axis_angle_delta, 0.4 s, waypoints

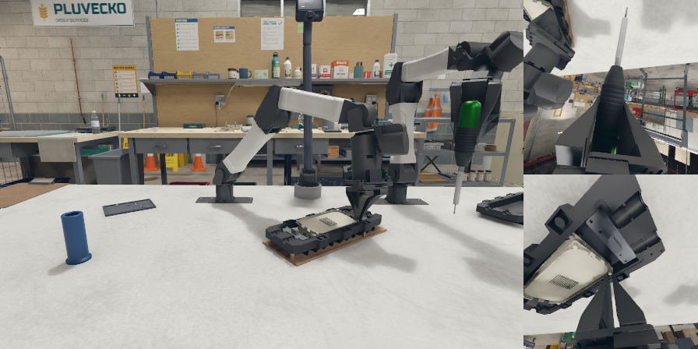R 337 82 53, 24 4 -97, -17 99 0, 6. L 405 273 252, 60 -57 -57, 69 73 0, 35. Camera 1019 -143 312, -97 -3 -22, -3 100 0

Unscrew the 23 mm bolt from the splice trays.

right position: 0.0 0.1 0.0; rotation: 0.00 0.01 1.00 23.9; gripper: 0.0
left position: 0.0 0.0 0.0; rotation: -0.24 0.32 -0.92 0.1; gripper: 2.5
